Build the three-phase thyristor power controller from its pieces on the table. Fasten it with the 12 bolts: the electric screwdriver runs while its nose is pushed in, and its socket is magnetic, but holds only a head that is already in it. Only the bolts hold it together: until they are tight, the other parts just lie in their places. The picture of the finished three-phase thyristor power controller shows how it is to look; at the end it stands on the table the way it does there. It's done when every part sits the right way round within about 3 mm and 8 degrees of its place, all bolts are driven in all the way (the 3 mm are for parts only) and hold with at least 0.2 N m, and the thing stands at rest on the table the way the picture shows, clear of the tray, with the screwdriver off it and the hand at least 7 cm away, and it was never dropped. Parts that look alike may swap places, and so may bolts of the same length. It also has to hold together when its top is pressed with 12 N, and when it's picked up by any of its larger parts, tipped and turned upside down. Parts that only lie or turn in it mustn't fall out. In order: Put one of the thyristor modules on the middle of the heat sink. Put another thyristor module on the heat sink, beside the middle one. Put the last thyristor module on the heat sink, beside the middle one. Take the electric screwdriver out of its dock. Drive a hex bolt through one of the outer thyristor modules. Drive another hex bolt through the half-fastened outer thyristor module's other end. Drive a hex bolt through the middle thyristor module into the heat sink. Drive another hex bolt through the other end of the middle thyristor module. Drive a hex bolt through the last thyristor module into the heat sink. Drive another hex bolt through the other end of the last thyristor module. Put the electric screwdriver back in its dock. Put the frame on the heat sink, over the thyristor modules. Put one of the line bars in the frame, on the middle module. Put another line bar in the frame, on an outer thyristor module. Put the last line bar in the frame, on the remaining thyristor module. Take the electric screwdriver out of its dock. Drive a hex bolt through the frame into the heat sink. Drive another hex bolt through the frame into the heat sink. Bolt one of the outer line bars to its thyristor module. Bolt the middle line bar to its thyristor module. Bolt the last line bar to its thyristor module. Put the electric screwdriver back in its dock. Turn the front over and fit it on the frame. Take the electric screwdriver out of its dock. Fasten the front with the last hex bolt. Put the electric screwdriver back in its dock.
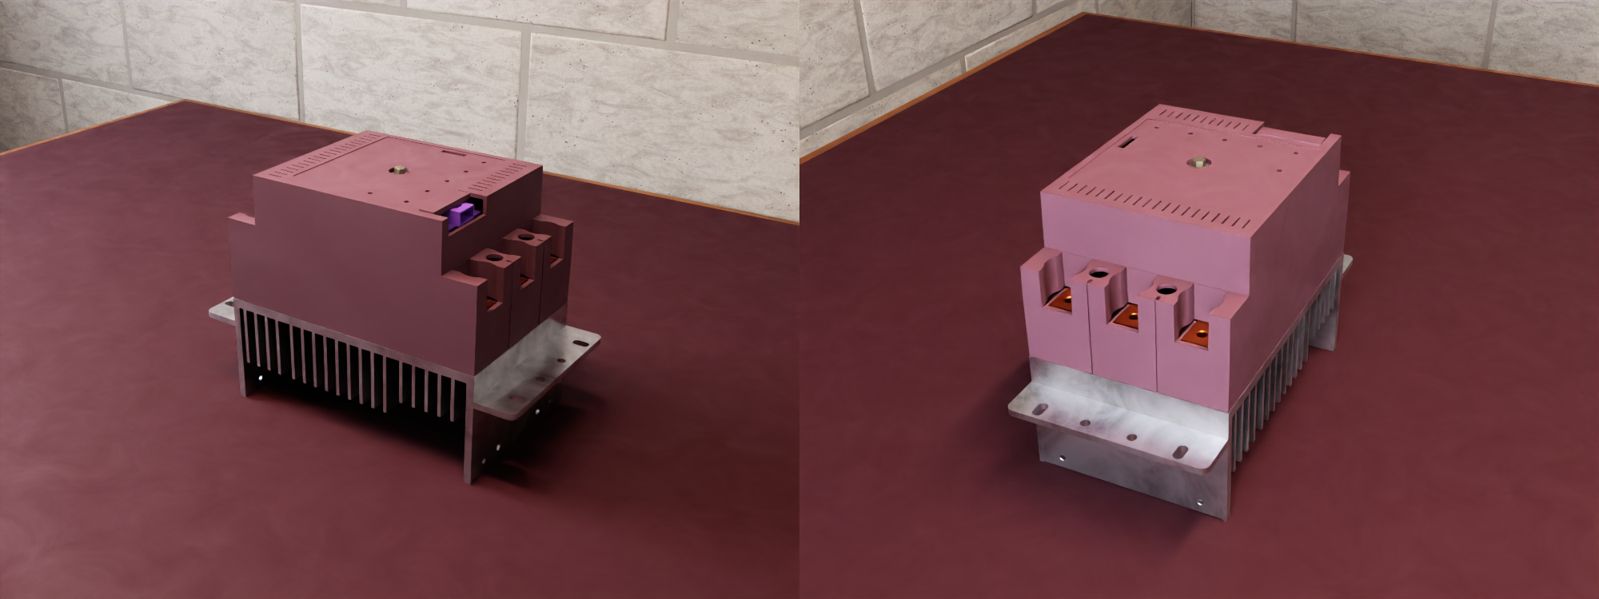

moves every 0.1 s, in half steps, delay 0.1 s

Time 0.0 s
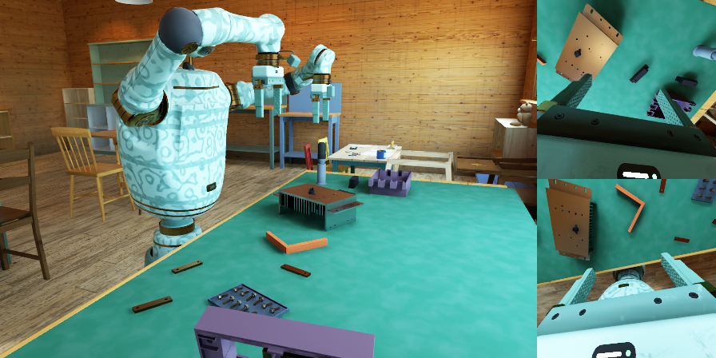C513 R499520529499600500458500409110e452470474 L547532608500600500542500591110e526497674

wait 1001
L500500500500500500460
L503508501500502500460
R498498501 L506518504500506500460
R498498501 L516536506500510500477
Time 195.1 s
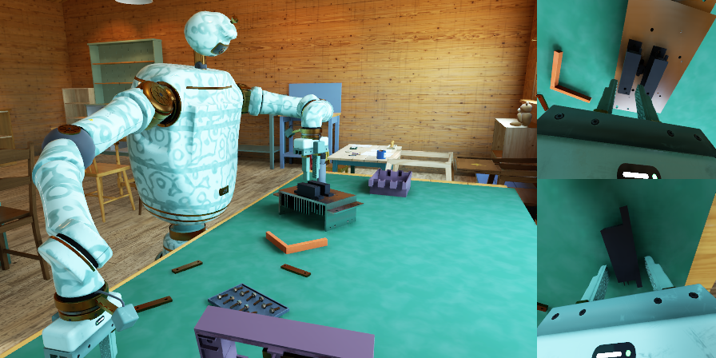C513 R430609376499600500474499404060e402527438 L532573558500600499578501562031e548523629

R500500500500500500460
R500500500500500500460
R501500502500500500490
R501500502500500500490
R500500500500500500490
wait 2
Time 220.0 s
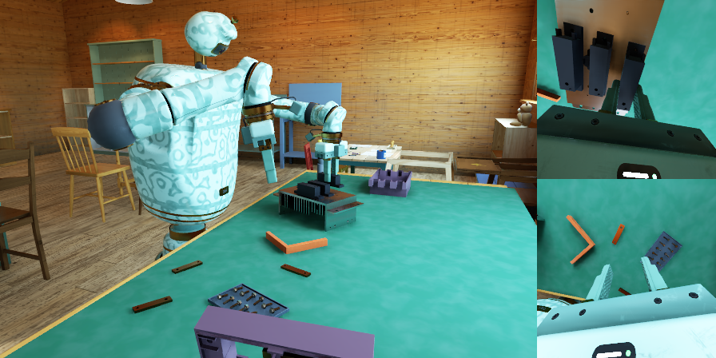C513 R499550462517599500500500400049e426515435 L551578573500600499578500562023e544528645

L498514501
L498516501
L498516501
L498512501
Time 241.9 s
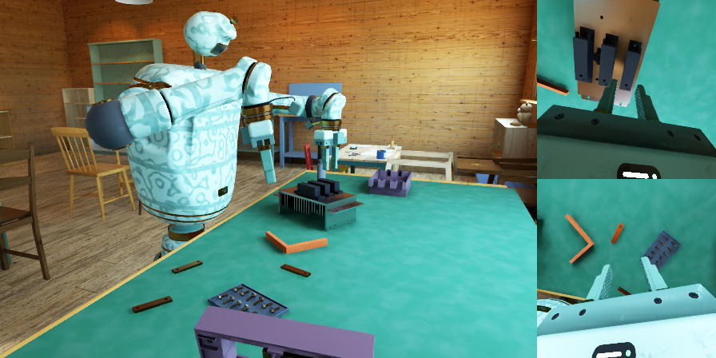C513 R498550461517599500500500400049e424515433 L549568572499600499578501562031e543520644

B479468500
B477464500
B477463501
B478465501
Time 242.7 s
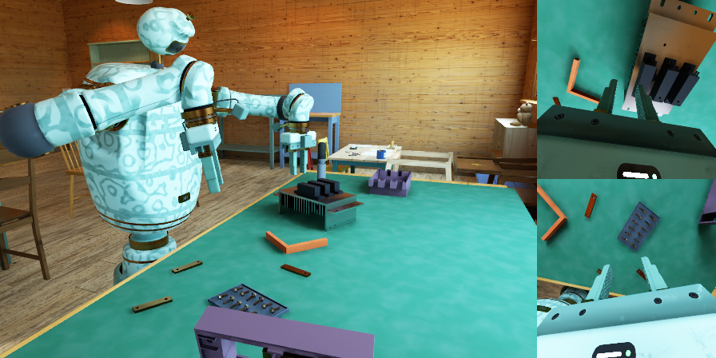C513 R469550444517599500501500400049e396515416 L521568554500600499578501562031e516520627

hold
hold
hold
hold
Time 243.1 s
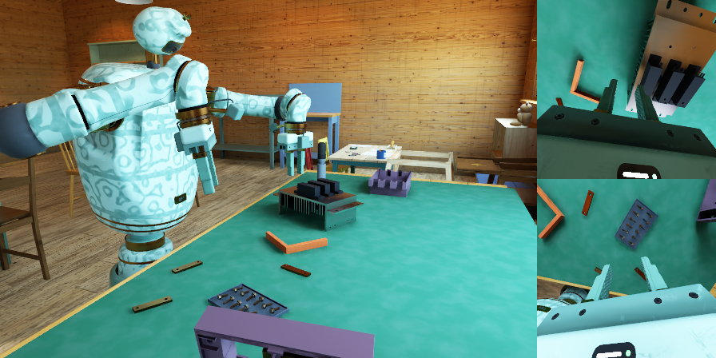C513 R468550443517599500501500400049e394515415 L520568553500600499578501562031e514520626

hold
hold
hold
hold
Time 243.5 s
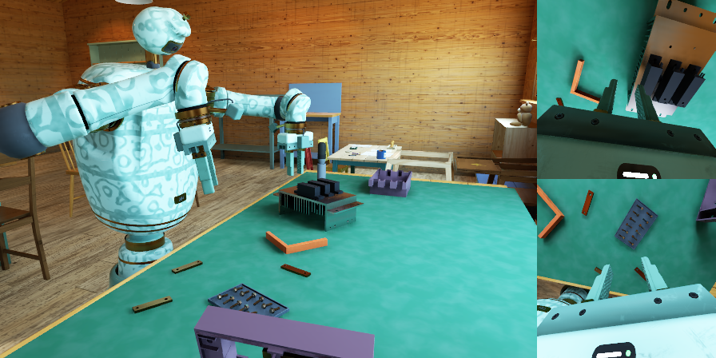C513 R468550442517599500501500400049e394515415 L519568553500600499578501562031e514520626

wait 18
L498498501500500500531
L501496508
L506494519
L512490538500498500500
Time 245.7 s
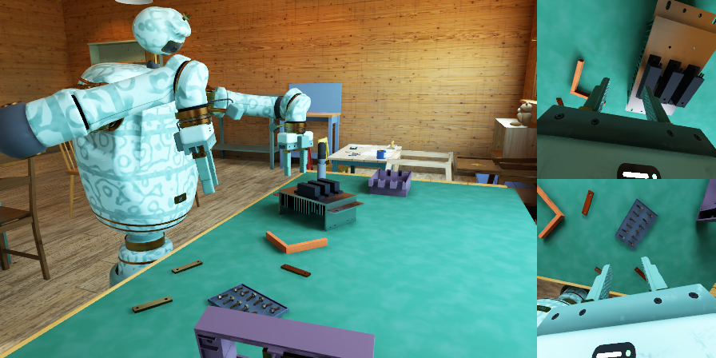C513 R468550442517599500501500400049e395515415 L520567554500600499578501562062e514520626

L516484558
L519476575500496500500
L523472584
L523472590500496500500
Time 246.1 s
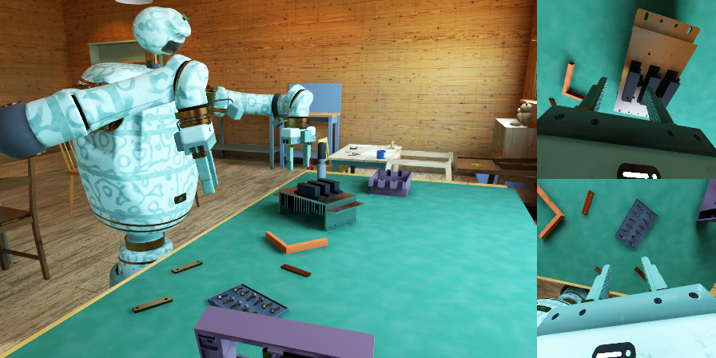C513 R468550443517599500501500400049e395515415 L523564566500600499577501564062e510518637

L525472594500496500500
L524472592502496499500
L523474590503496501500
L526482591503496501500
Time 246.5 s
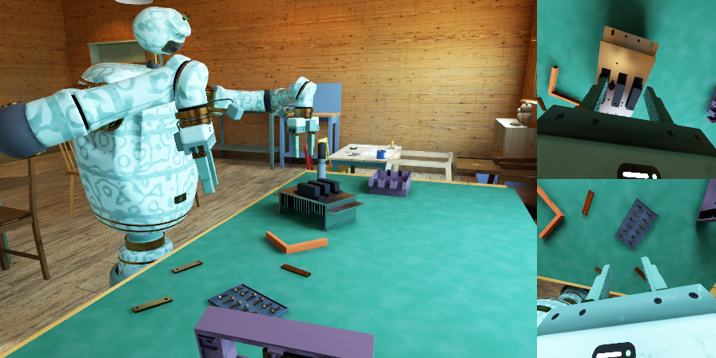C513 R468550443517599500501500400049e394515415 L529558586500600498575501566062e500514652

L530488590500496500500
L530494591500496500500
L528498590502496499500
L528500590502496499500
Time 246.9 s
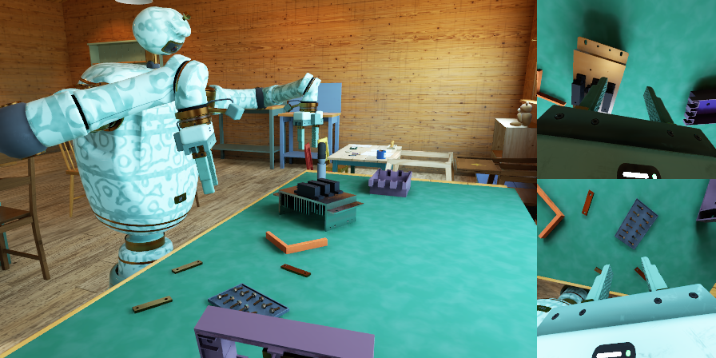C513 R468550443517599500501500400049e394515415 L536555606500600498573501568062e490512662

L529502592502496499500
L529500594502494499500
L529498592
L529498592500496500500
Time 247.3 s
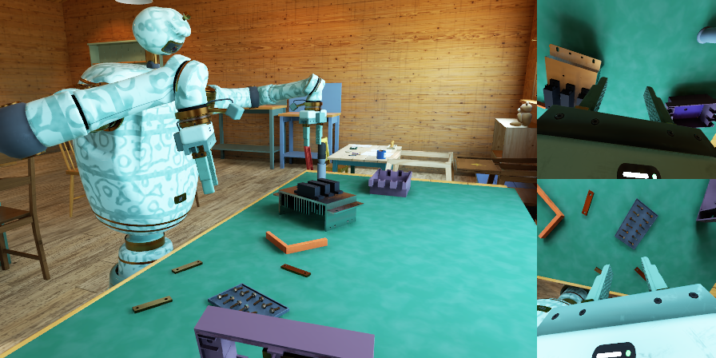C513 R468550443517599500501500400049e394515415 L543555627500600499571501571062e483511667

L528498597502496499500
L528500597501496497500
L528504595501496497500
L526506596502496499500
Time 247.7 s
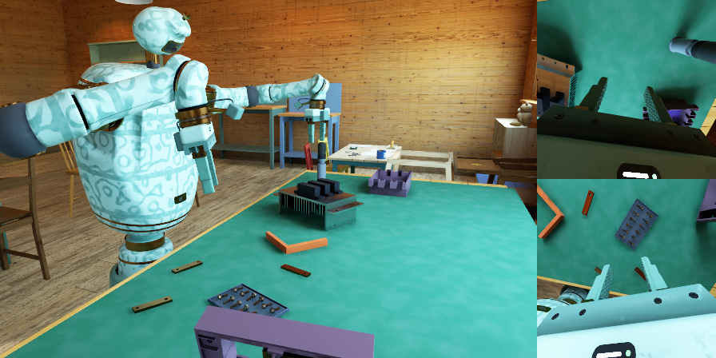C513 R468550443517599500501500400049e395515415 L549555648500600499569501572062e481510669

L526506596502496499500
L528508595502496499500
L528508595502496499500
L524506586501496497500
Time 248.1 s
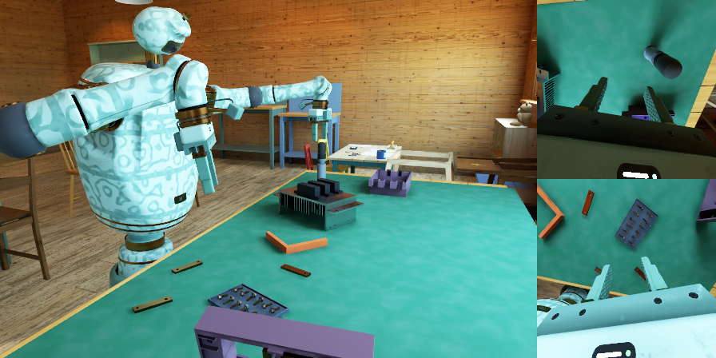C513 R468550443517599500501500400049e394515415 L555557669500600499567501574062e484511667

L521504574503496497500
L516502552
L511502530502498499500
L506500515
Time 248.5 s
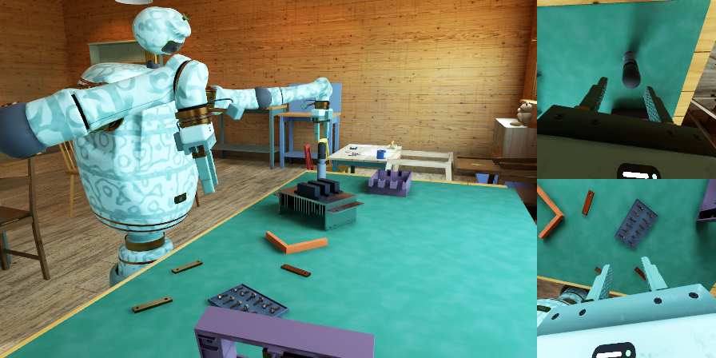C513 R468550443517599500501500400049e395515415 L560558686500600499565501576062e493512660

hold
hold
hold
hold
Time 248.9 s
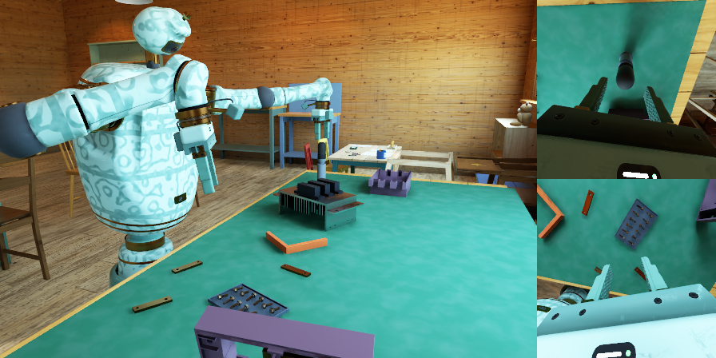C513 R468550443517599500501500400049e395515415 L560558688500600499564500577062e495511658

hold
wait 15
L500502500
L500508500
L499516498
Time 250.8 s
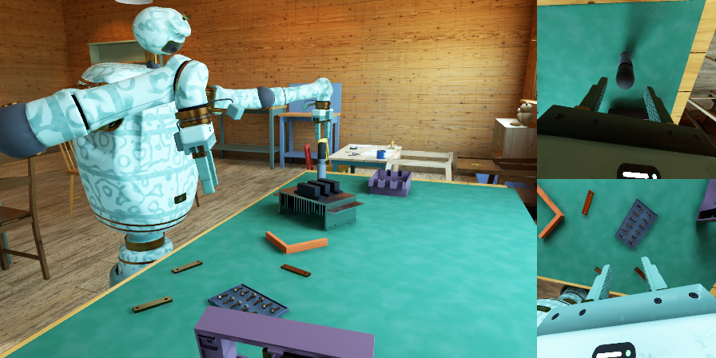C513 R468550443517599500501500400049e395515415 L561559687501600499564500577062e495512658

L497530499
L496542500
L497550499500500500500
L497552499
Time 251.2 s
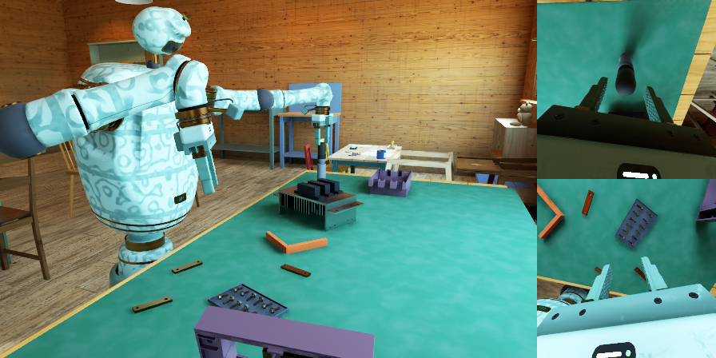C513 R468550443517599500501500400049e395515415 L560565687500600500564500577062e494514659

L497548499
L500542500
L501538502
L500532500
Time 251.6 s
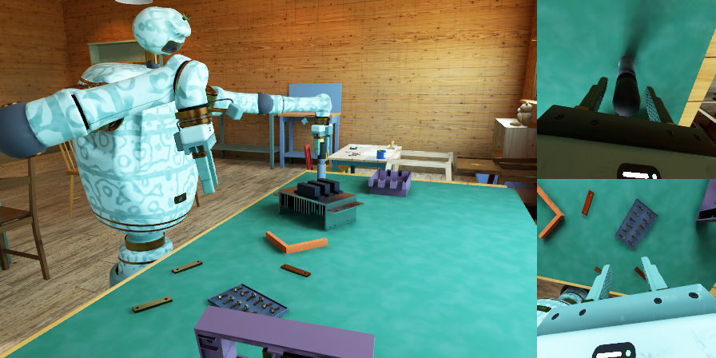C513 R468550443517599500501500400049e395515415 L560576687500600500564500576062e494518658

L498522501
L498512501
hold
hold
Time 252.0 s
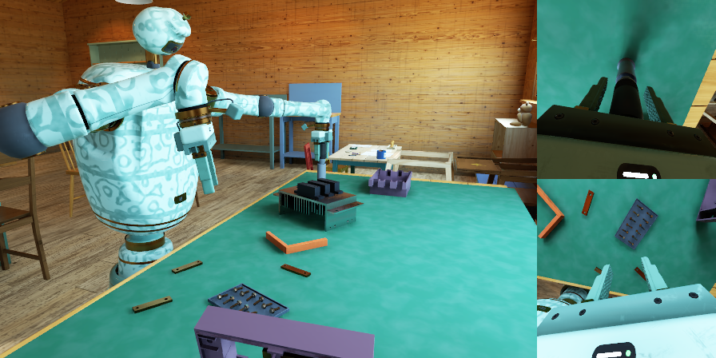C513 R468550443517599500501500400049e395515415 L560582687500600500565500576062e494520658

L500498500500500500460
L500498500500500500460
L500500500500500500460
L498500501500500500490
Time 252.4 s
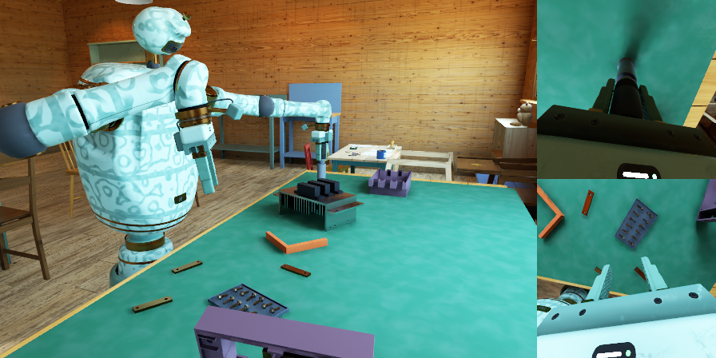C513 R468550443517599500501500400049e395515415 L560582687500600500565500576037e494520657

L500500500500500500490
L500500500500500500490
hold
hold
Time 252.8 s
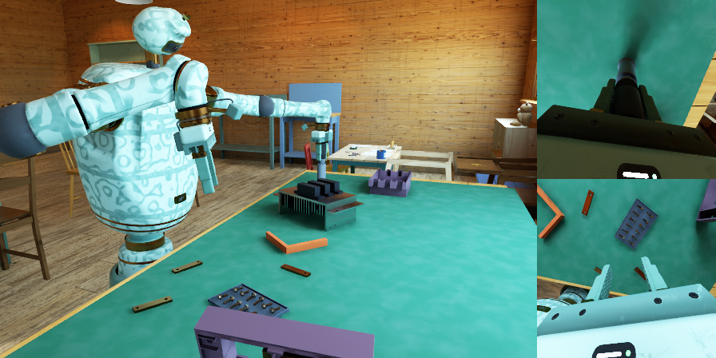C513 R468550443517599500501500400049e395515415 L560582687500600500565500576037e495520657

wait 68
R500502500500498500460 L500498500
R504512500498494501500 L501490502
R510526498497488503500 L501478502
R517546495496478506500 L500462500
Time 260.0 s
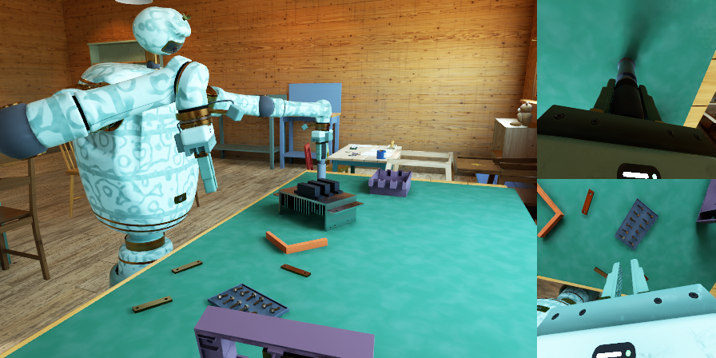C513 R468551443516599500503499400009e395516415 L560581687500600500565500576037e495520657

R524566494496468506500 L497448499
R527580493494462507500 L498440501
R531586491494460507500 L500436500e499472503
R533590495494458507500 L499436498
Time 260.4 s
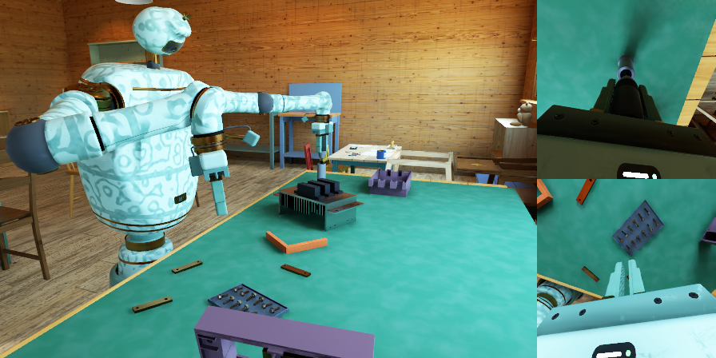C513 R474565441511599500525497403009e401523416 L560571687500600500565500576037e494516659

R533592495495456509500 L499436498
R534592494497456508500 L498438496
R535588496496460506500 L494442487500502500500
R529578496496464506500 L489452470500506500500
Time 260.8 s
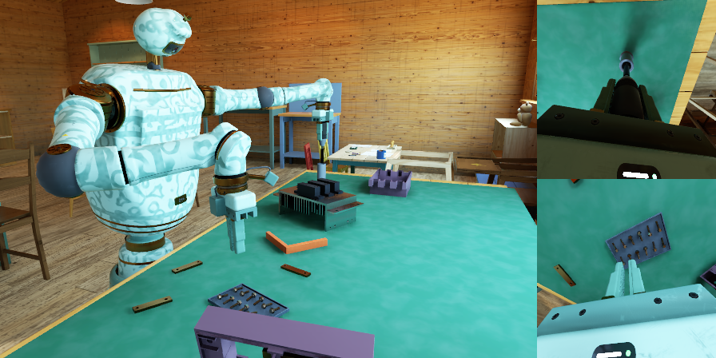C513 R481585440504600500555498417009e409535421 L561557687500600499564500576037e494511658

R523562499498470505500 L483464451500510500500
R515540500499480503500 L479476431500514500500
R506520499498490501500 L475486415498516501500
R502508499499496498500 L468490405498518501500
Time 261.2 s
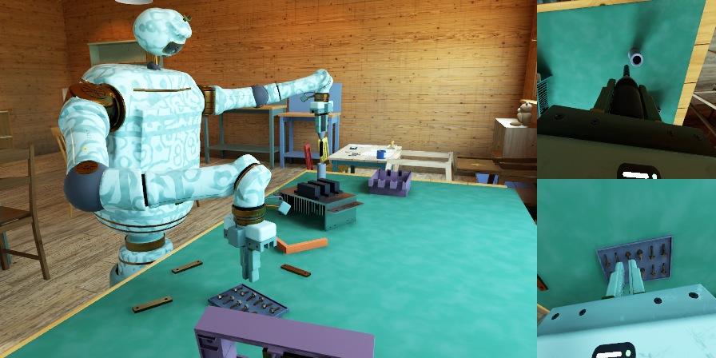C513 R487599439499600500572500431009e416543426 L558549676501600501570499572037e487510665

L465492404499520503500
L467492403497518503500
L467492403496518502500
L465492404498520501500
